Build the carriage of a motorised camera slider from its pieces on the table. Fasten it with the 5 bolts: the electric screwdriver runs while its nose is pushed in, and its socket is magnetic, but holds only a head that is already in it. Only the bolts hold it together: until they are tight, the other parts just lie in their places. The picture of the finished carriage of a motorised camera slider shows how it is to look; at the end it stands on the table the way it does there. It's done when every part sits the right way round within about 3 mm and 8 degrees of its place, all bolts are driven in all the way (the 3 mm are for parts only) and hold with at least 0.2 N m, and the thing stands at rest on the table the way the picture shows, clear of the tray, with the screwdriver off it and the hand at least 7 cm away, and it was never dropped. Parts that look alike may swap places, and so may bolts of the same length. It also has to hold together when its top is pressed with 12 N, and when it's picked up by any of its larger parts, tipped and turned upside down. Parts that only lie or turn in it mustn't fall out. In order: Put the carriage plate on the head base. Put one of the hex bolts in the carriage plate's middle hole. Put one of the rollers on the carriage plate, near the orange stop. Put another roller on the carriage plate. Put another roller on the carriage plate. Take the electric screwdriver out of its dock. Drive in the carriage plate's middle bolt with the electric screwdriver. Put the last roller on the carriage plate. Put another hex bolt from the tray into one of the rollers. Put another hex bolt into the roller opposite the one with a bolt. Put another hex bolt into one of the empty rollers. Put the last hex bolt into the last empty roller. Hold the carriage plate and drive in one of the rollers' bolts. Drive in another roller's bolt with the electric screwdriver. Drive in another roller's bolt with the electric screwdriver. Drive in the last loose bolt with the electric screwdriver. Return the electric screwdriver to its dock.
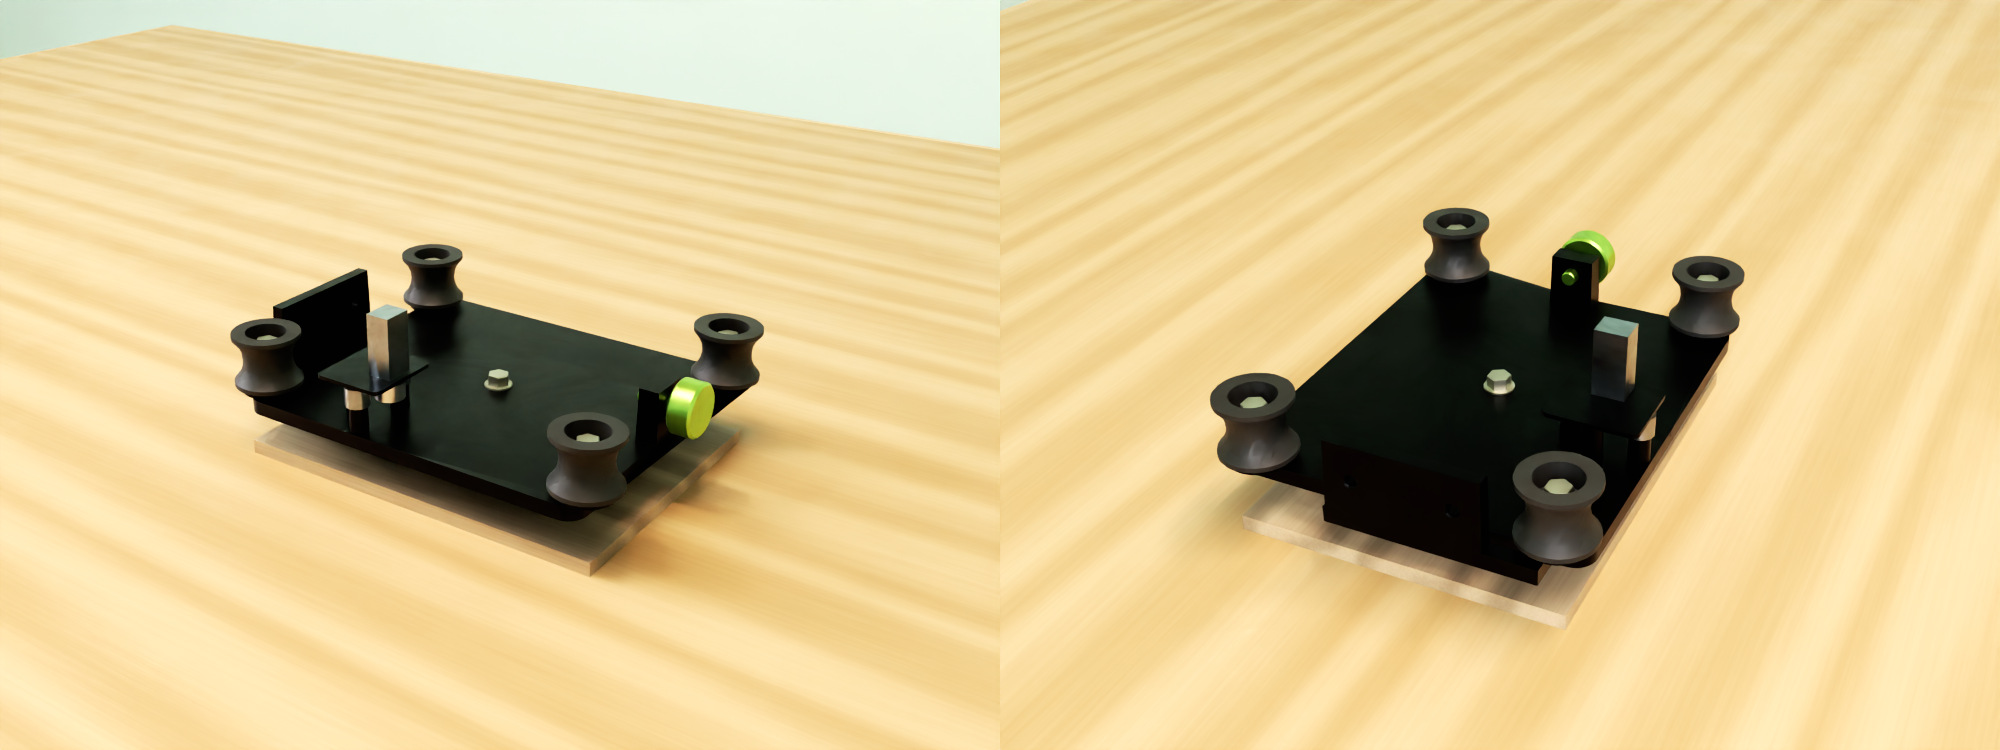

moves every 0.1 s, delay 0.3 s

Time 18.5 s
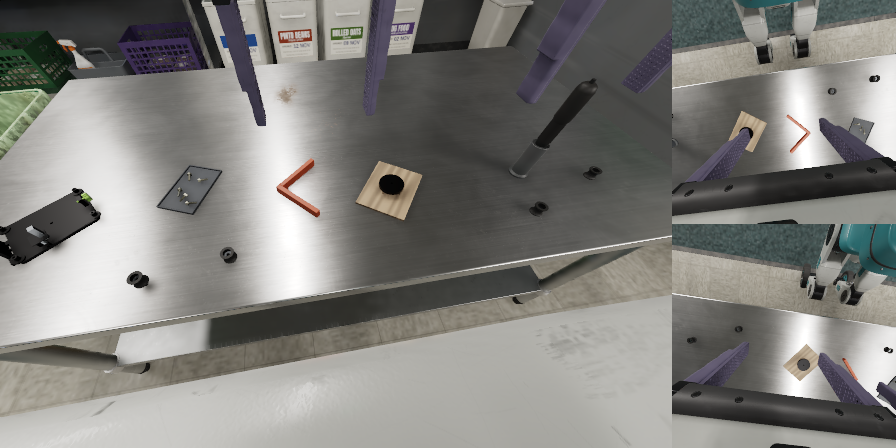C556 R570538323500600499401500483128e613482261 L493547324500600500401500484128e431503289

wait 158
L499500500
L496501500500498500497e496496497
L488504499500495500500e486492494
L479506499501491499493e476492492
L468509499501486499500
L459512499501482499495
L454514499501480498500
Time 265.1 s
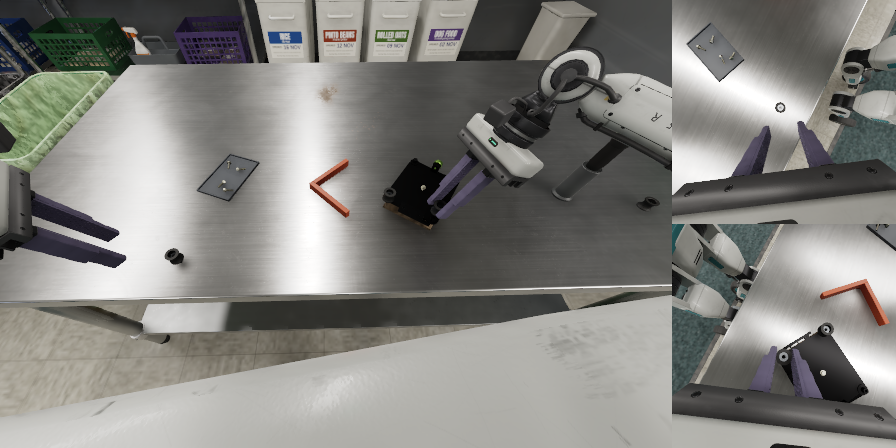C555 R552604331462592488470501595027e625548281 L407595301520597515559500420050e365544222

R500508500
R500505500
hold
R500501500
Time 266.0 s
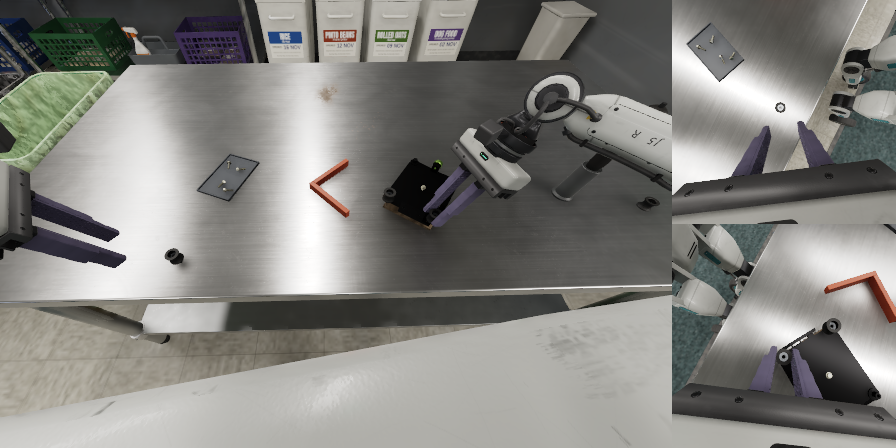C555 R552611331462592488470501595027e625550281 L407595301520597515559500420050e365544222

hold
hold
hold
hold
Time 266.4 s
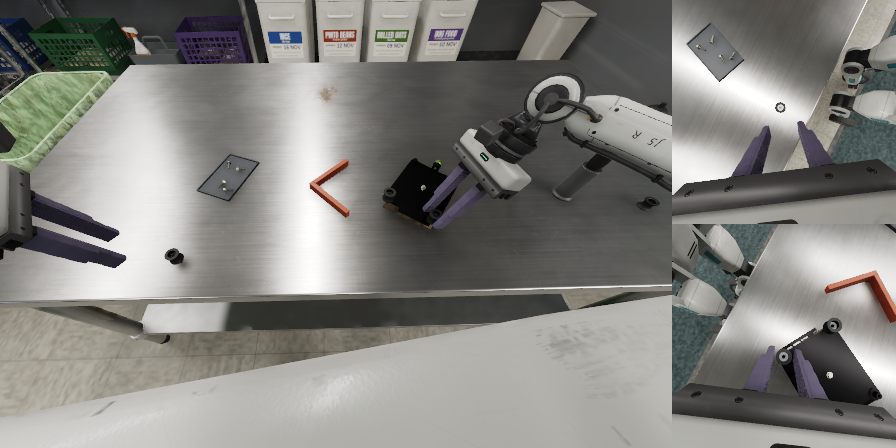C555 R552611330462592488470501595042e625550281 L407595301520597515559500420050e365544222

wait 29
R500499500
R500495500
R499488500
R501482499500501500500
R506477498499504499500
R514477497498508497505
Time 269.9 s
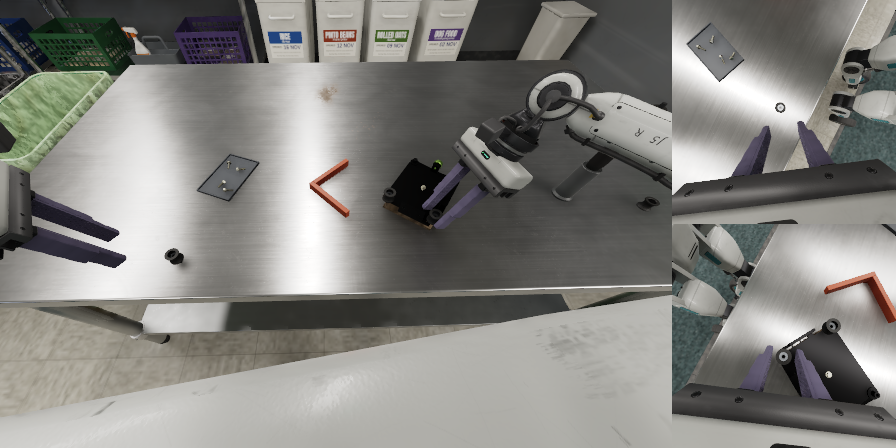C555 R552609330462592488470501595042e625550281 L407595301520597515559500420050e365544222

R526484494497514495500
R537492490496520493504
R546496488495524492500
R549499487494527491500
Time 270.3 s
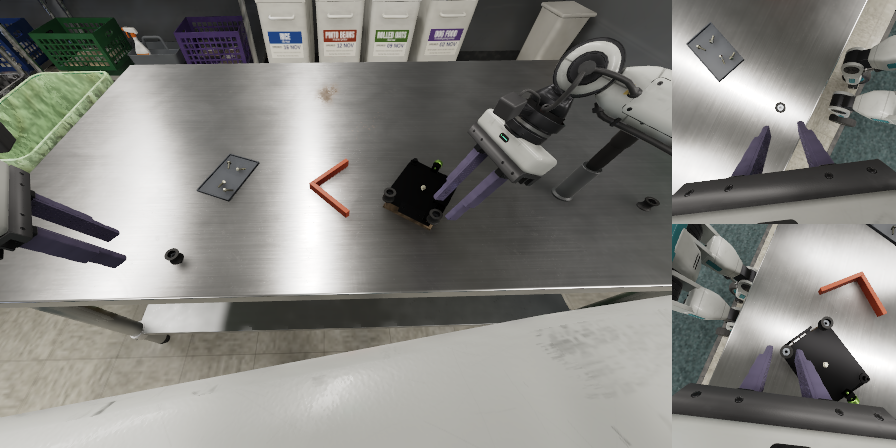C555 R557600329464593489479503598042e626547279 L407595301520597515559500420050e366544222

R550500487495528491500
R551500487496528492504
R551500487497529492500
R551501487497529492506
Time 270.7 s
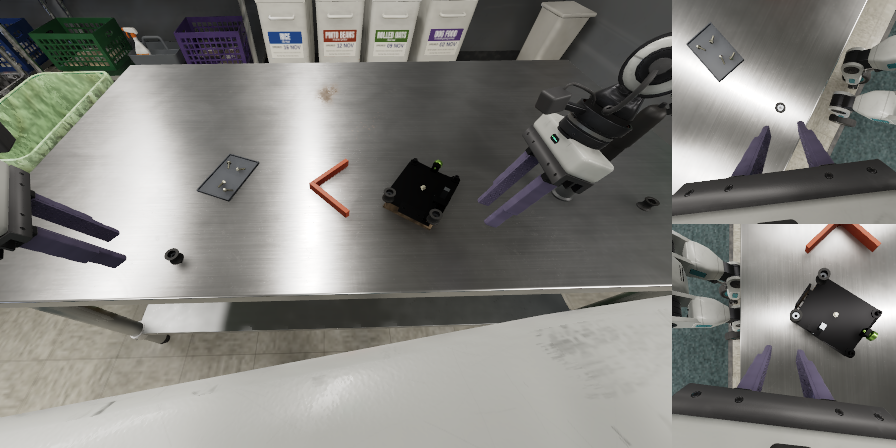C555 R576599324473596495517510598046e634539267 L407595302520597515559500420050e365544222

R551501486498528492500e503482468
R551501487499529492500
R550500488500529493500
R550500492501529493503
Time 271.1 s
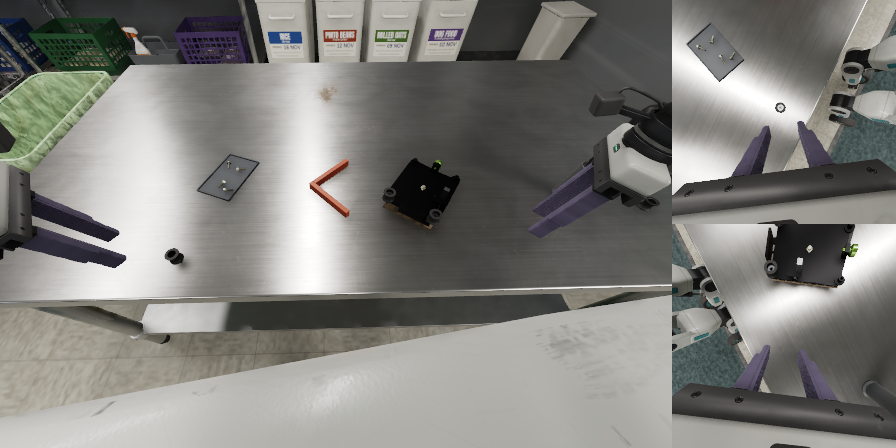C555 R599599318483599500559510580052e638529251 L407595301520597515559500420050e365544222

R550501498502529494500e499492485
R549501507502529494500
R548500516503529494500
R547500522504529494504
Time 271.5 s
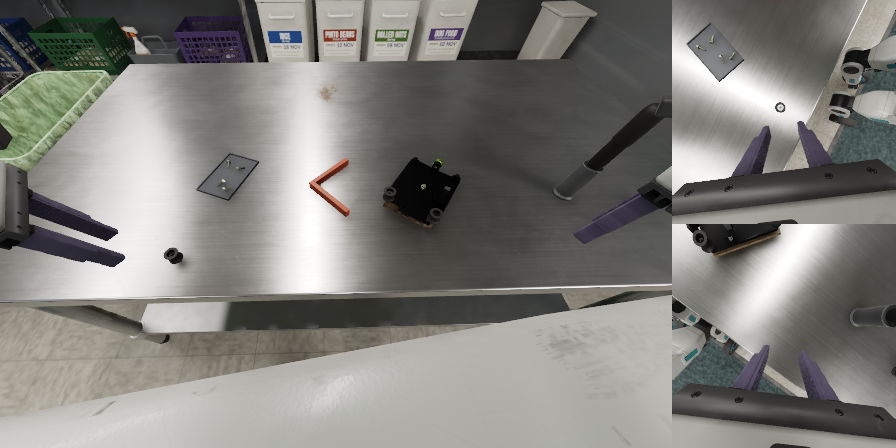C555 R621598314495600506588502547055e638521239 L407594302520597515559500420050e365544222

R547499525506529495500 L500500500
R547500525506529495500
R547499526507528495500
R547499526508528496504
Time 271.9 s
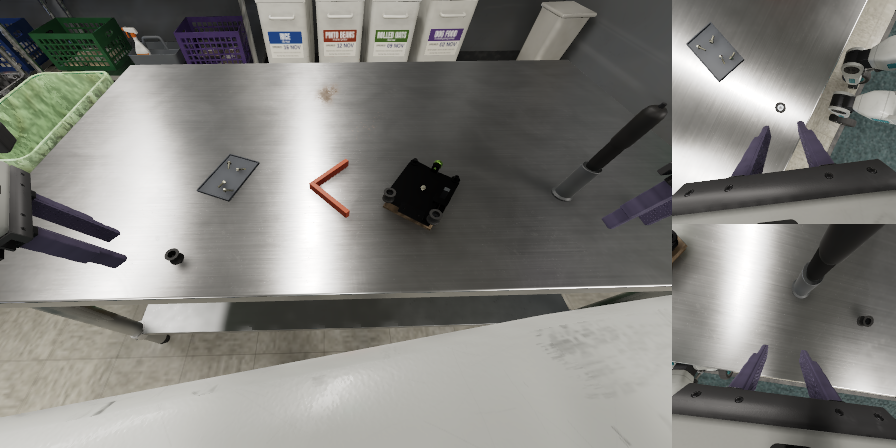C555 R641599322506599511600493504059e638522240 L407595301520597515559500420050e366544222

R547499526509529496500
R546499526509529496500
R546499527510528496500
R545500526511526497503
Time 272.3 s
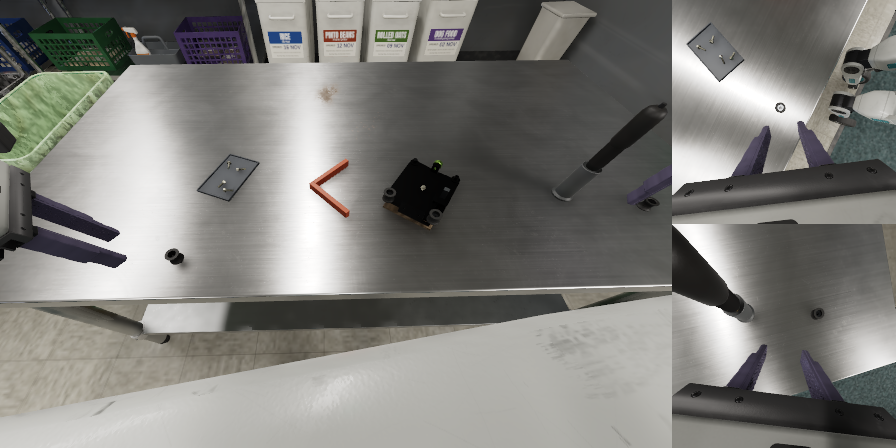C555 R664599334518597516589491455063e638529251 L407595301520597515559500420050e366544222

R541504524510523497500
R533509519508519497500
R521517513506513497500
R512521508504507498500
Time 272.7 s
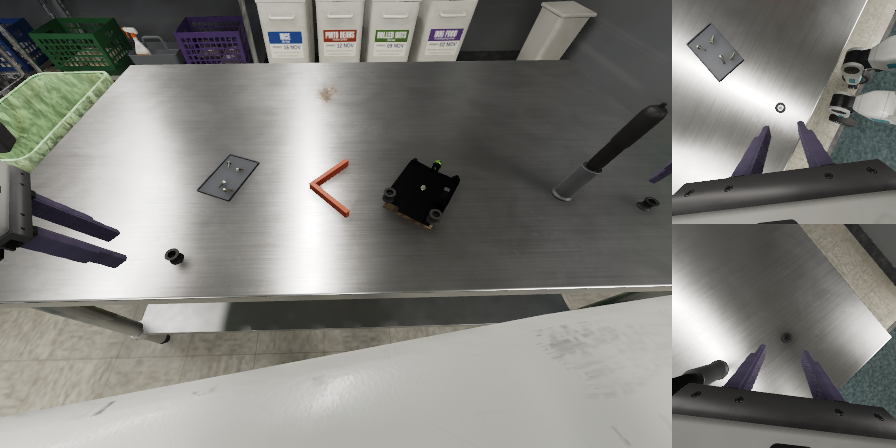C555 R681599344527594520567496426066e636535260 L407595301520597515559500420050e365544222

R505520504
R501515502
R500508501
hold
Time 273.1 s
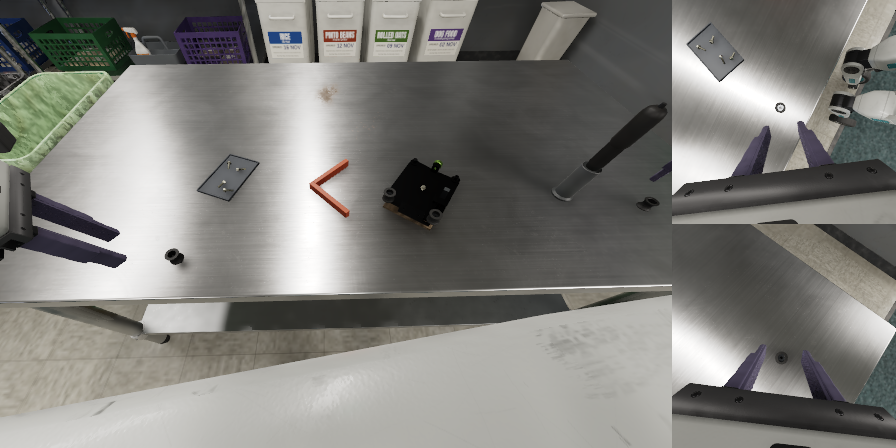C555 R689606349533592522553501415066e633541268 L407595302520597515559500420050e365544222

R499501500500500500500
hold
hold
hold
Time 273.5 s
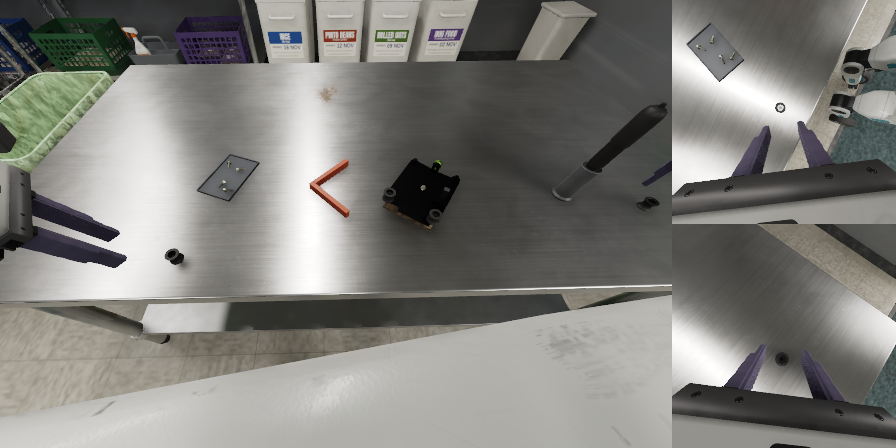C555 R689610349533592522554500416066e632542269 L407595302520597515559500420050e365544222

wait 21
R500500500500500500495
R500501500
R499503500500500500482
R497509499
R497513499
R498516499
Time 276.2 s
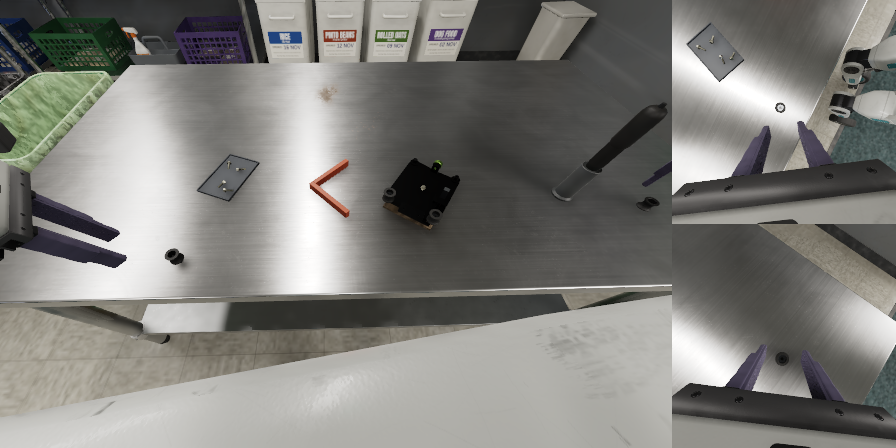C555 R689610349533592522554500416053e632542269 L407595302520597515559500420050e365544222

R499516500
R500513499
R500508500500500500503
R500504500
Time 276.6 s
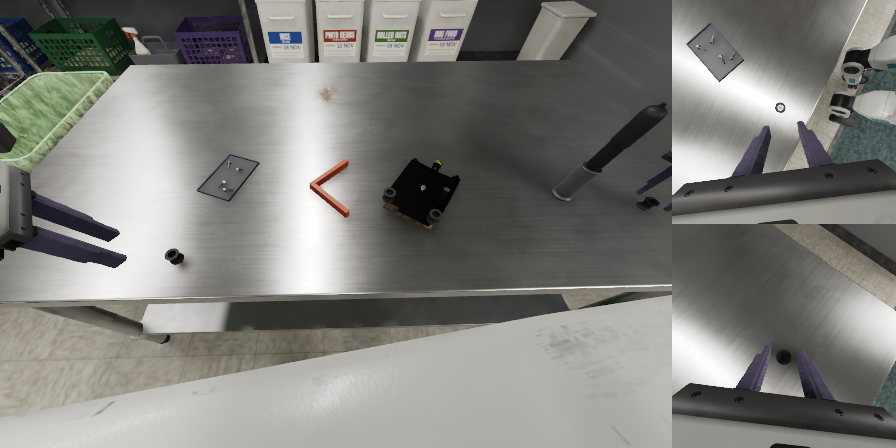C555 R688616348533592522554500416048e632543268 L407595302520597515559500420050e365544222

R500502500
R500501500500500500495
hold
R500500500500500500460
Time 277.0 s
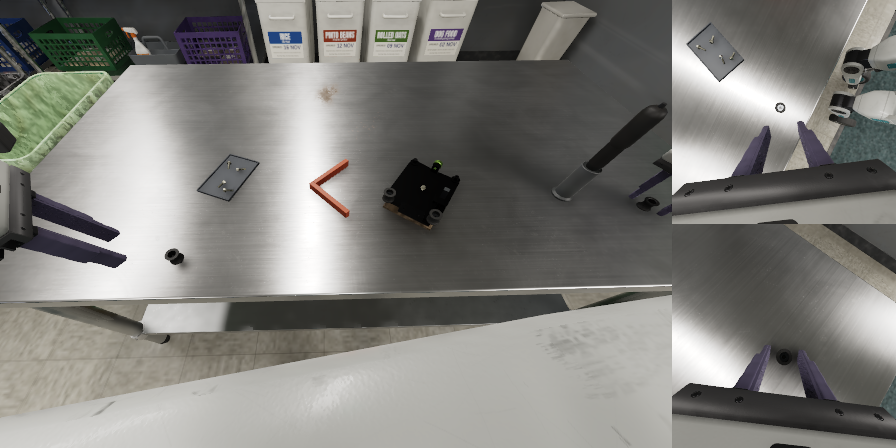C555 R688619348533592522554500416051e632545269 L407595302520597515559500420050e365544222

R500499500500500500460
R500499500500500500460
R500500500500500500469
hold
R500500500
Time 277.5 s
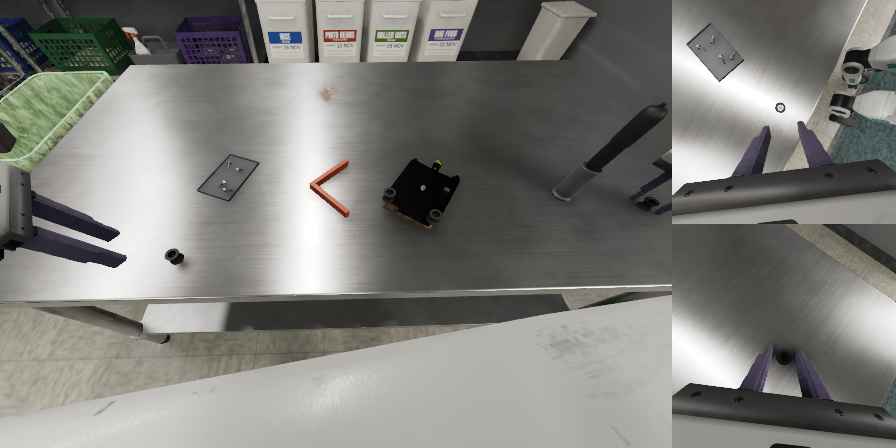C555 R688619348533592522554500416031e632545269 L407595301520597515559500420050e365544222

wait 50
R500499500
R500498500
R500492500
R500485500
R497479498500498500500
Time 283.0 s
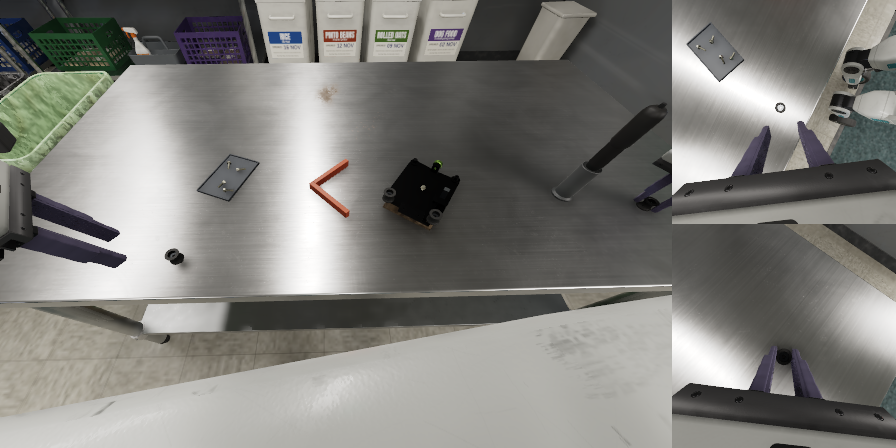C555 R688619348533592522554500416027e632545269 L407595302520597515559500420050e365544222

R492475495499496500500
R483478488496491501500
R474484481494486502500
R466491475493481503500
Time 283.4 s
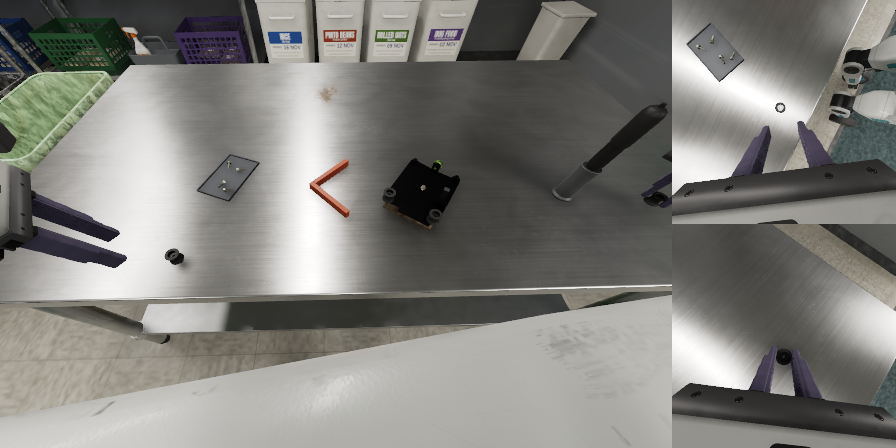C555 R687613348533592522555500416027e633542267 L407595302520597515559500420050e365544222

R460495471492478503500
R457497469492477503500e503477469
R456499469492476504500 Le500500500
R456498469492476504500e500481473
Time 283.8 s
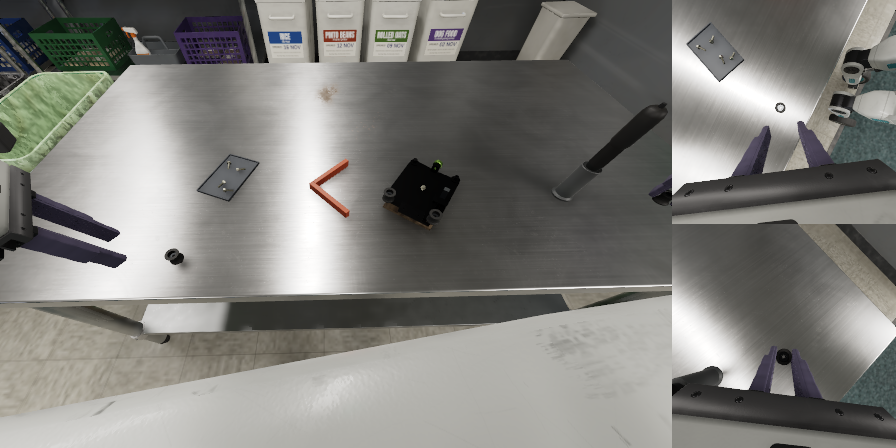C555 R677605340528594521570495429027e637533256 L407595301520597515559500420050e365544222

R456497469493476504500
R456499470494476504500
R456498469494475504500
R457497469495475505500
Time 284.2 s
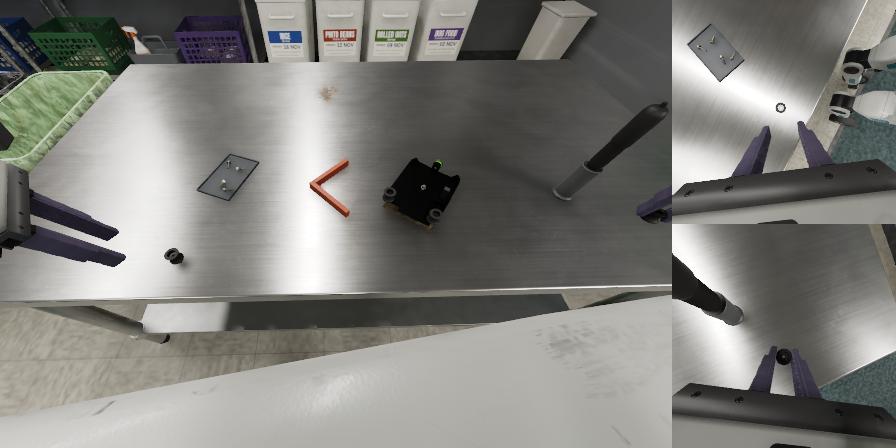C556 R657603325517597518592491462027e638520240 L407595301520597515559500420050e366543222

R457496470496475505500
R457496475497476505500e495494481
R458497481497476505500
R460497494497475505500
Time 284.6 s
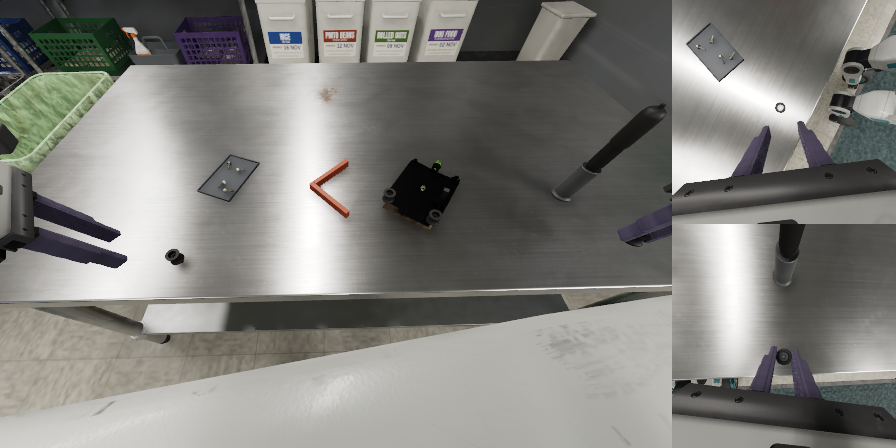C555 R639603311506599515600495499027e635513229 L407595301520597515559500420050e365544222

R463496510498475505500
R465497524499475505500
R467496533500475505500
R467496538501476505500
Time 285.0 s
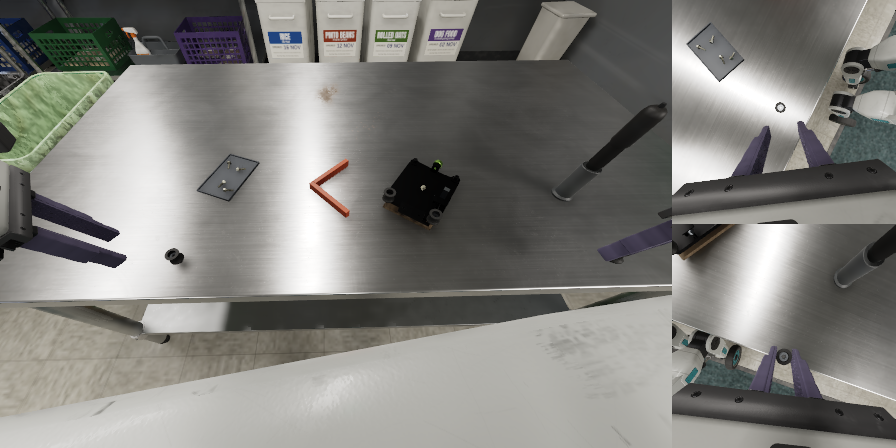C555 R621601306495599511594501535027e635514229 L407595301520597515559500420050e365544222

R468496540502476505500
R468495541503476505500
R468495541504476505500
R468496540504477505500
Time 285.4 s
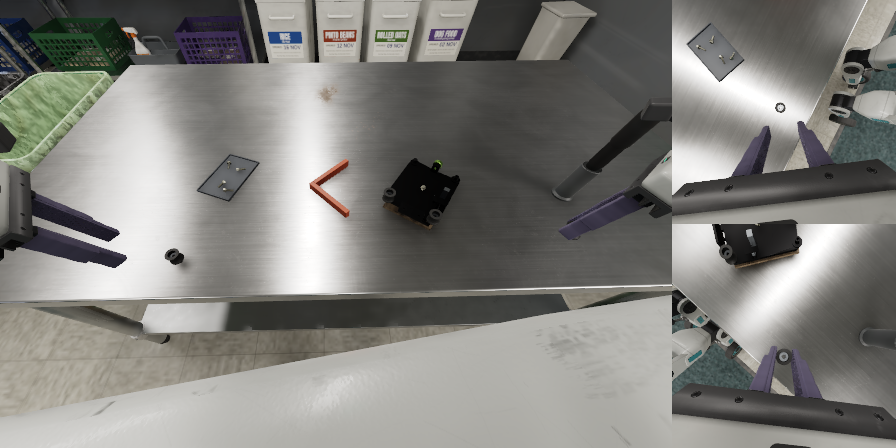C555 R608599318485599507577507563027e638523242 L407595302520597515559500420050e365544222

R468496540504477506500
R468496540505477506500
R468497540506477506500e477518544
R469498538506478505500
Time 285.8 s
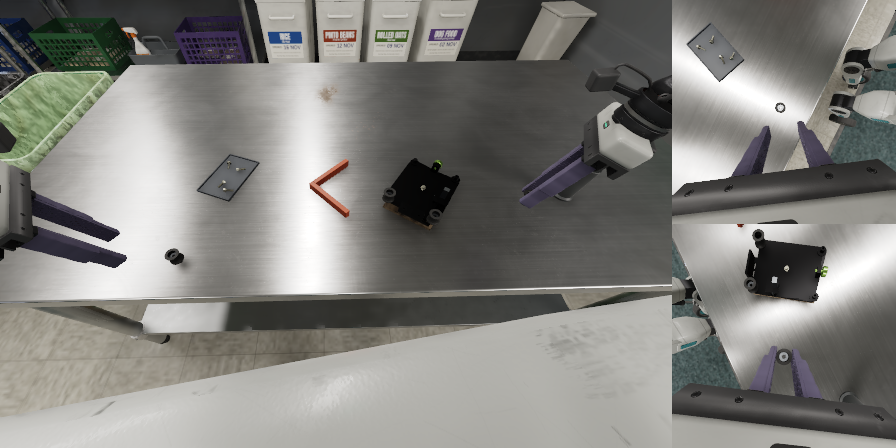C555 R594597335475597504548509587027e635537262 L407595302520597515559500420050e365544222

R472500535506480505500
R478507528505484504500
R485513519504489503500
R492515511503494502500
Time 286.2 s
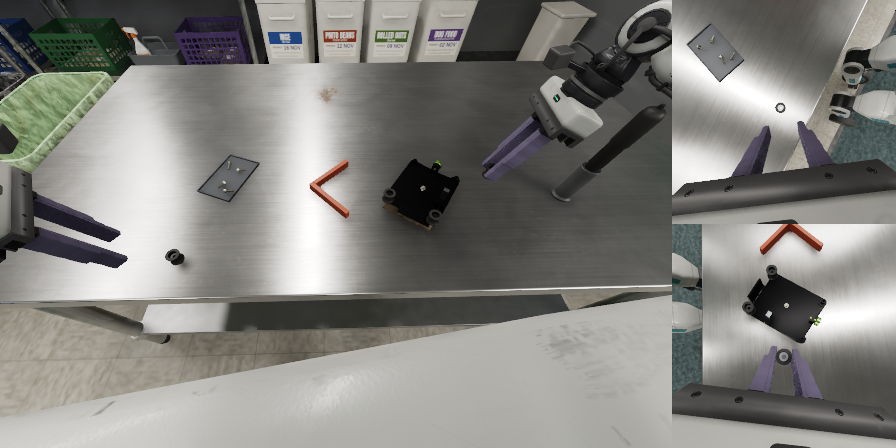C555 R579596354464593500511505599027e622547286 L407596301520597515559500420050e365544222

R498515504
R500511501
R500506500
hold
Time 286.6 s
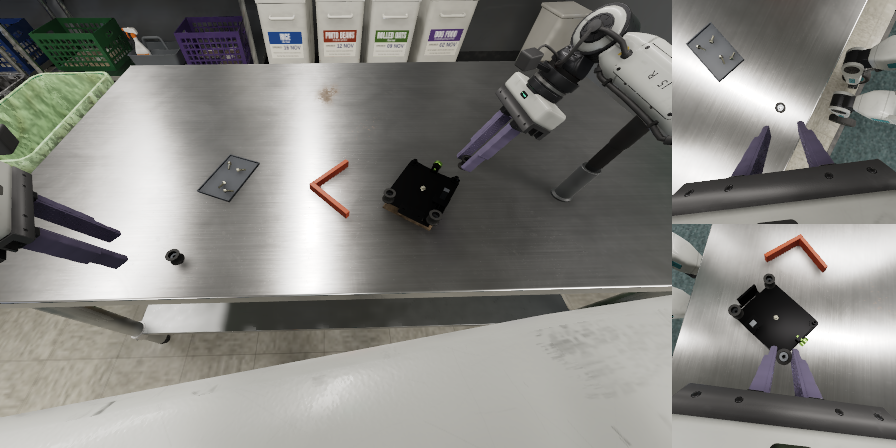C555 R573601362460592498496500600027e617550291 L407596301520597515559500420050e366544222

hold
hold
hold
hold
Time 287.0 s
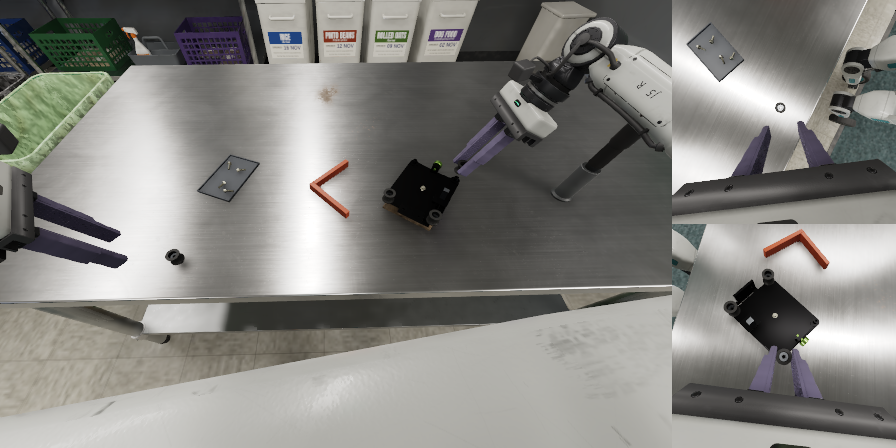C555 R573604362460592499496500600027e617551290 L407596301520597515559500420050e365544222

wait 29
R500501500
R501502500
R501507500
R500513501
R499514501
R500512500
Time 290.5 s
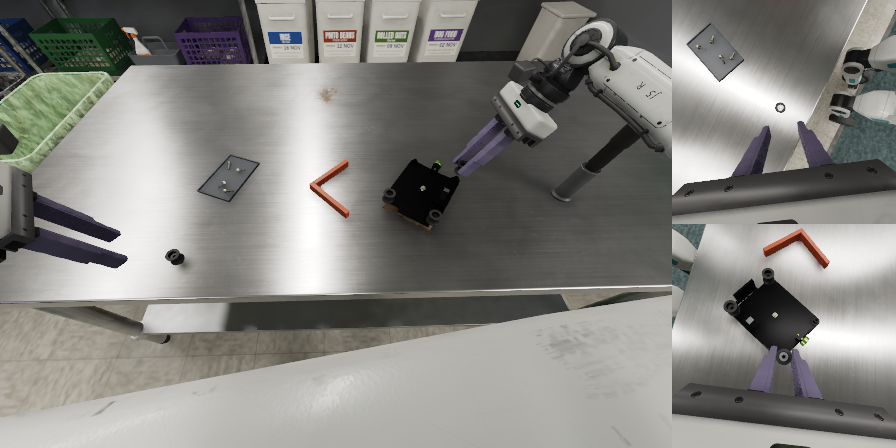C555 R573605362460592499496500600027e617551290 L407596302520597515559500420050e365544222

R501508500
R501505500
R500503500
hold
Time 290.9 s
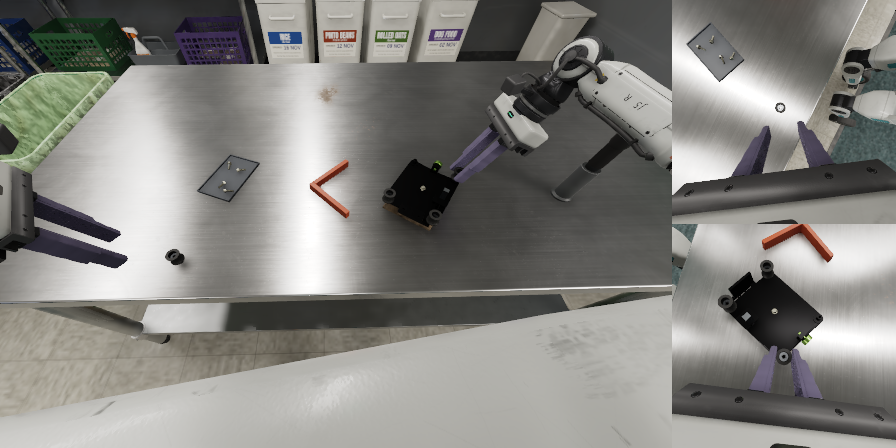C555 R573611362460592498496500600027e617553290 L407596301520597515559500420050e365544222

hold
R500500500500500500516
hold
hold
hold
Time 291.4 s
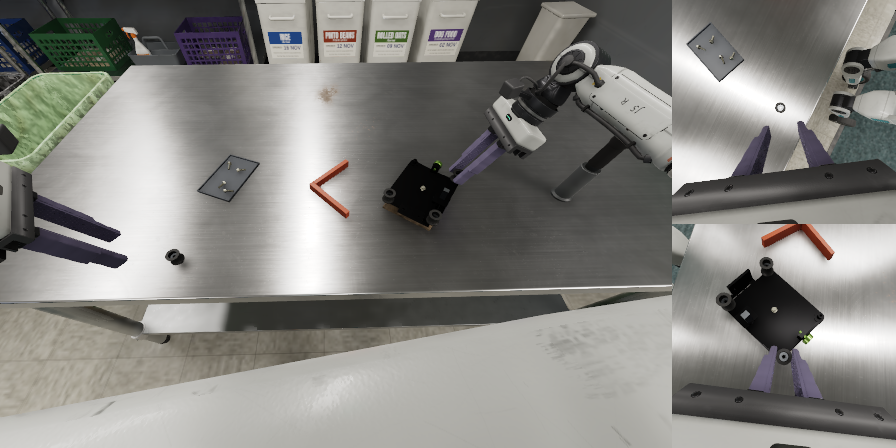C555 R573611362460592499496500600027e617553290 L407596302520597515559500420050e365544222

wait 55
R500498500
R500494500
R501489500499501500500
R505484499498505499503
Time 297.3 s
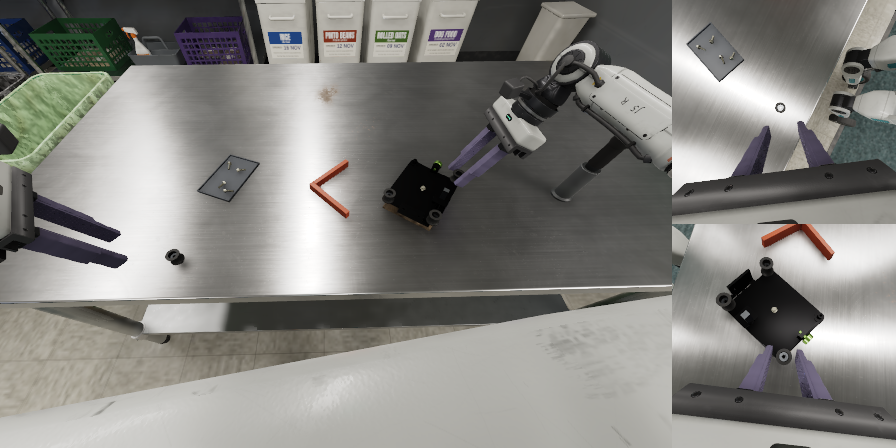C555 R573611362460592499496500600043e617553290 L407596302520597515559500420050e365544222

R510481497496512498500
R516482495493519497508
R520486494490525496500
R524489493489529495507
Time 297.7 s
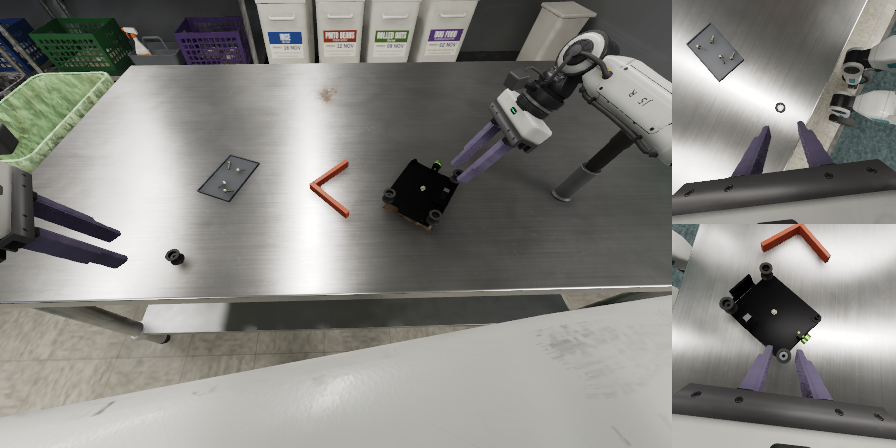C555 R574606362461592499502502600043e618551289 L407596302520597515559500420050e365544222

R526490492489532495500
R526489492489533495505
R526490492490533494500
R526491492491533494506
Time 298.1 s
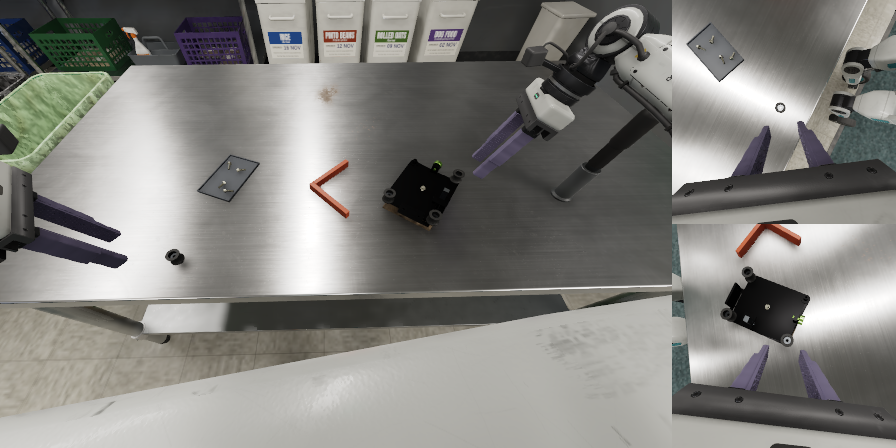C555 R582600359466594499535513593056e620548287 L407596302520597515559500420050e365544222

R527490492491533495500
R526490493492533495505
R526490493493533495500
R526490493494533495505
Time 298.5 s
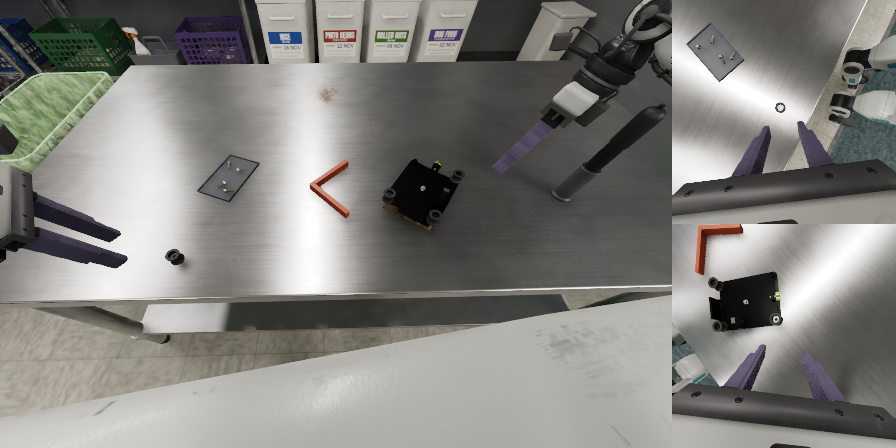C555 R594596355474597500576520561067e624545283 L407596301520597515559500420050e365544222

R527490492494534495500
R527490492494534494506
R527490492495534494500
R526490493496534495505
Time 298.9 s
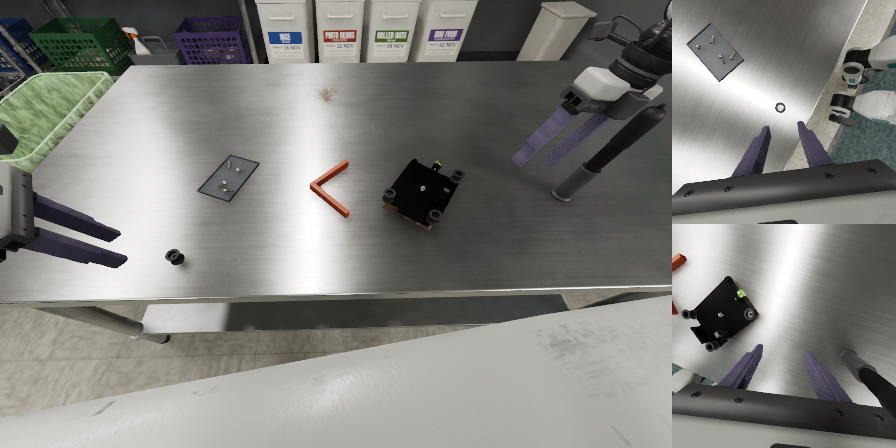C555 R605591352481598501597518515077e627542280 L407596301520597515559500420050e365544222

R526490493497534495500
R526490493498533495505
R525491492498532495500
R522492493498529495503
